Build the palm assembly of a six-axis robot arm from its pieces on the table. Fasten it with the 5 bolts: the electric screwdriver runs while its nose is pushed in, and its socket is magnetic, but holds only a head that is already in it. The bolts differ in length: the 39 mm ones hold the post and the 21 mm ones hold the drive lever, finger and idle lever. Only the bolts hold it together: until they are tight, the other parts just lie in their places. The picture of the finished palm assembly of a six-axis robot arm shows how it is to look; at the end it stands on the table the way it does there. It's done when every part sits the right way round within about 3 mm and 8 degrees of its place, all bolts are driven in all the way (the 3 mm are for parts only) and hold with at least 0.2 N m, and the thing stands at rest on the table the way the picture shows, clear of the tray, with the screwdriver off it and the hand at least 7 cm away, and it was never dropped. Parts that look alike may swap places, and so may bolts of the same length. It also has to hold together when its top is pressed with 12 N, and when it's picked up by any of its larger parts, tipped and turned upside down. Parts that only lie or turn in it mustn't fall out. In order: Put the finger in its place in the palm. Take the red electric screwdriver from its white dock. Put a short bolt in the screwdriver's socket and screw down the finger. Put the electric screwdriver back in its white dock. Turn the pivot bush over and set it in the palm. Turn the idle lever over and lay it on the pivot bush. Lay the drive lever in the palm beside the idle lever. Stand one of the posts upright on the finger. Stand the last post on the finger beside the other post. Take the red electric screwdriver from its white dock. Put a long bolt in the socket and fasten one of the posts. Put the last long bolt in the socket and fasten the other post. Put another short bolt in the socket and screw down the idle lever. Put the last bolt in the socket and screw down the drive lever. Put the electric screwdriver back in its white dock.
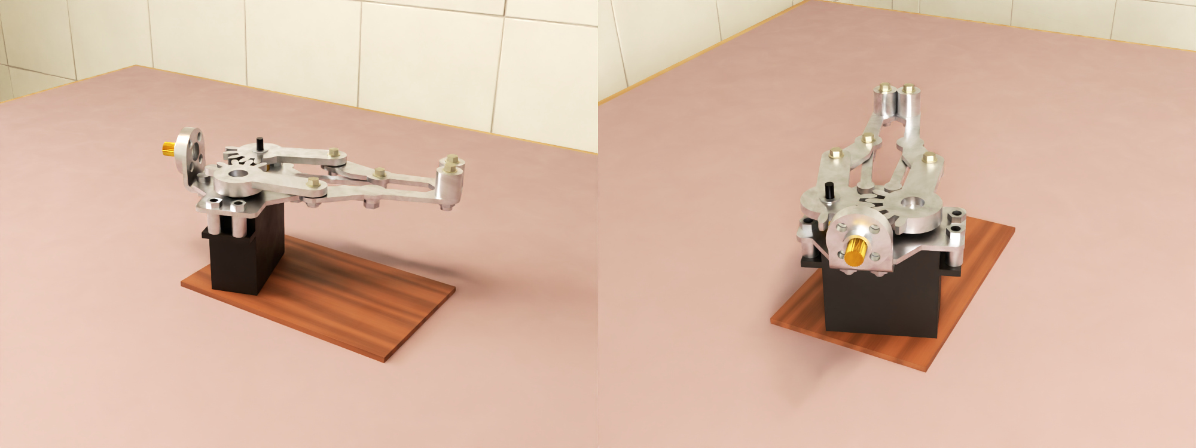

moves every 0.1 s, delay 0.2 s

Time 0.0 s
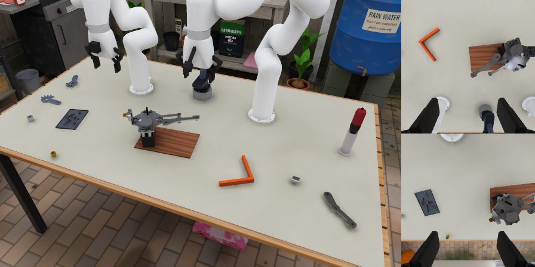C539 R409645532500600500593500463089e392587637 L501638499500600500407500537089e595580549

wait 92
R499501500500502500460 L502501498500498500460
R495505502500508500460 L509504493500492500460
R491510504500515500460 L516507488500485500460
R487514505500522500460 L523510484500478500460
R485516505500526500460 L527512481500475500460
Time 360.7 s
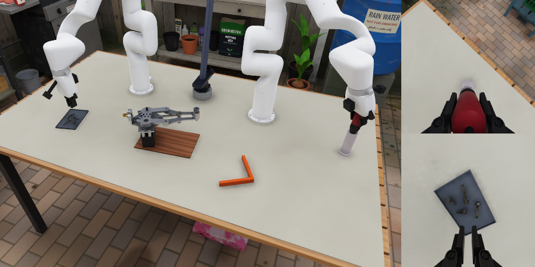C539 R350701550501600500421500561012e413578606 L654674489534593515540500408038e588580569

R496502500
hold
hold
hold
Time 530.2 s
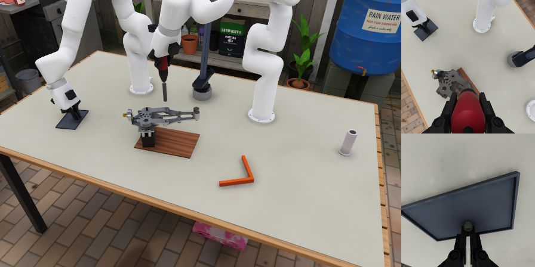C539 R358713544531594485544500590006e403583593 L466634522476593529578500563037e572577559

hold
hold
hold
hold
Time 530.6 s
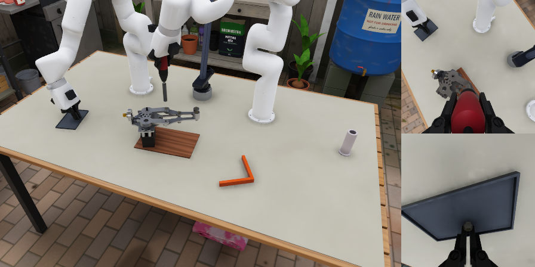C539 R357713544531594485544500590005e403583593 L466634522476593529578500563037e572577559

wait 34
R500498500 L496497499500498500500
R500491500 L484493498500494500500
R500483499 L470488497500490500500
R502478499499498500500 L457484496500486500500
R506477498497493500500 L450481495500483500500
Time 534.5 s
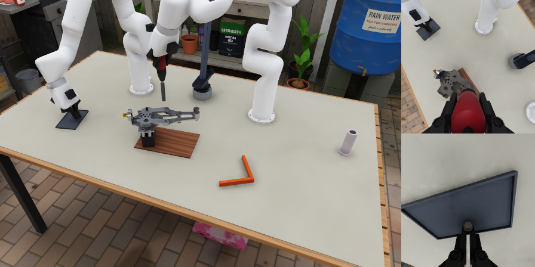C539 R357710544531594485544500590005e405581595 L461632521475593527574500568037e569577555

R511481496493485500500 L448479495500482500500
R516488494491479499500 L450478495499482501500
R517490493490477499500 L450478496499483501500
R517490492489477499500 L456481497500485501500
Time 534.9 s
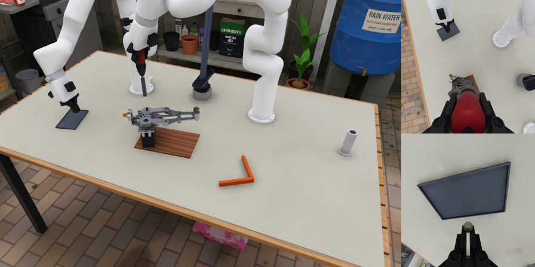C539 R361702542533593483529507595005e409579601 L440624519470593520554499584037e556580541

R518491492488476499500 L471488497500490501500
R519491492488476499500 L484493497500494501500
R519491491487477500500 L493496499
R517491492487477501500
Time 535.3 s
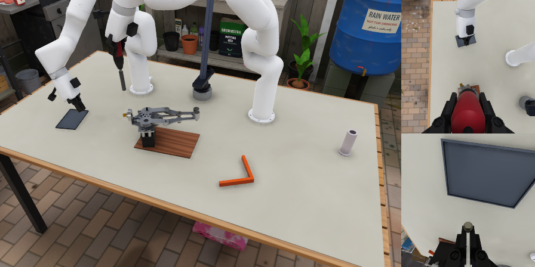C539 R369698539541589480493524597005e411578603 L424618517466593514537500593037e545586534

R517491492486477500500
R517490493486478500500
R517490493486479500500
R517491493487480500500
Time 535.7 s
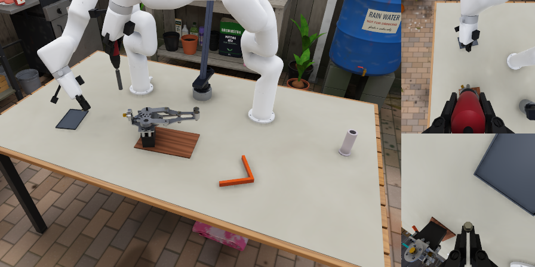C539 R377694535547585478461543582005e413578605 L423617517466593513536500593037e545586534

R518492493486480500500
R517491493484479501500
R518491494483479501500
R518491494483479502500
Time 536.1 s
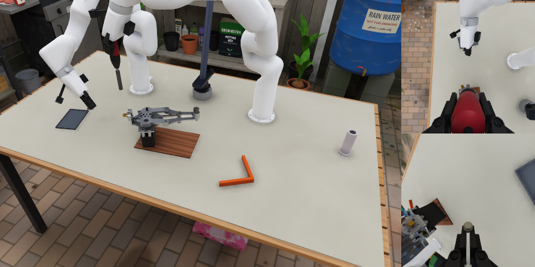C539 R384689532554581476439557555005e415578607 L423617517466593513536500593037e545586534

R518491493483480502500
R518490493483480501500
R518490493483480501500
R518490492482480502500
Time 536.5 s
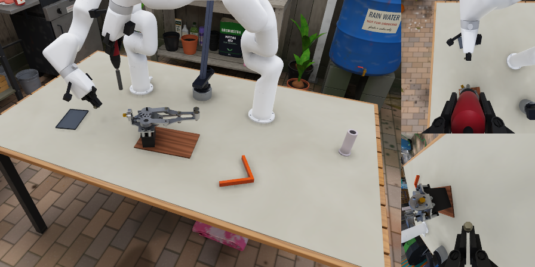C539 R392685529560576473426565517005e416577609 L423617517466593513536500593037e545586534

R518491492481481502500
R518491493481482502500
R518491493481482502500
R518491493481482502500
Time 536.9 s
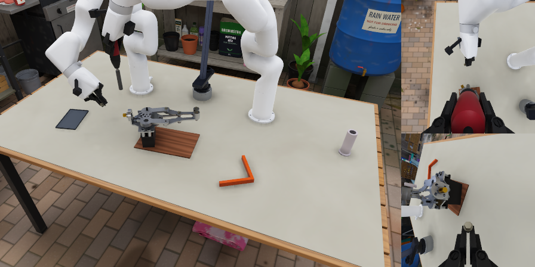C539 R400681526566570472425561477005e417577610 L423617517466593513536500593037e545586534

R517491493480482502500
R517490493480483502500
R517490493481485502500
R516490493481486503500
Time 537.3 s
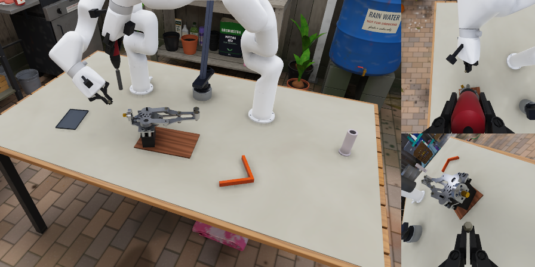C539 R408677523571564471434546440005e418577611 L423617517466593513536500593037e545586534

R517490492479485503500
R517490492479485503500
R516491493480485502500
R512492494483488502500
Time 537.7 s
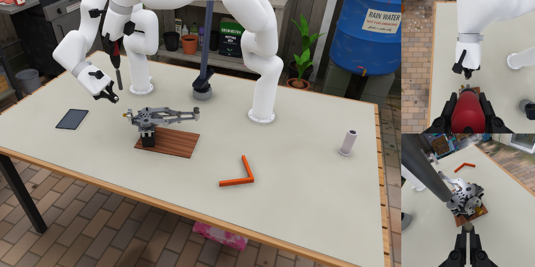C539 R416673520575558469449521416005e419577612 L423617517466593513536500593037e545586534

R508495497489492501500
R503497499495496500500
R501499500498499500500
R500500500499500500500
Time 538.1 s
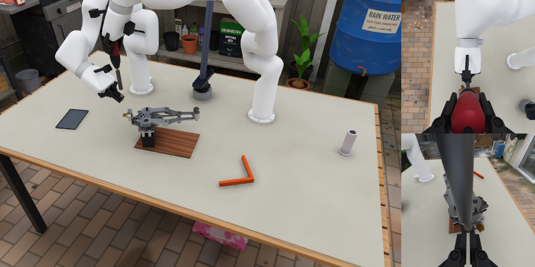C539 R420670518579553469463501407005e419577611 L423617517466593513536500593037e545586534

hold
hold
hold
hold
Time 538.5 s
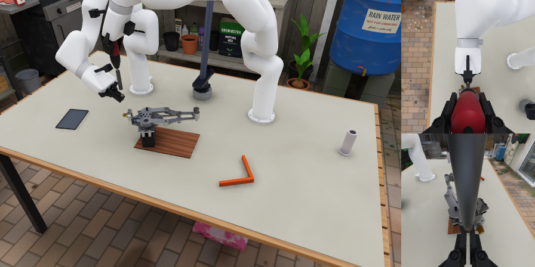C539 R420670518579553469463500407005e419577611 L423617517466593513536500593037e545586534

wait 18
L500500500
L501501500
L501502499
L501502499
L501504499
L502504500
